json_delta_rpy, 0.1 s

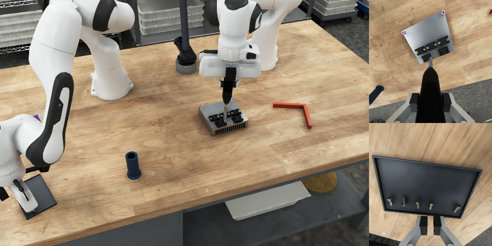R 564 -714 38, -1 -1 -100, 89 45 -1, 9. L 447 5 224, 5 -2 -100, 35 94 0, 34. Camera 1307 -427 917, -70 22 -68, 30 95 0

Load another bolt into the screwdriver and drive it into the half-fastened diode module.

{"right": {"position": {"x": 0.2, "y": -0.2, "z": -3.8}, "rotation": {"roll": -0.8, "pitch": 1.8, "yaw": -2.0}, "grip": 0.12}, "left": {"position": {"x": -0.3, "y": -0.1, "z": -0.9}, "grip": 0.00}}
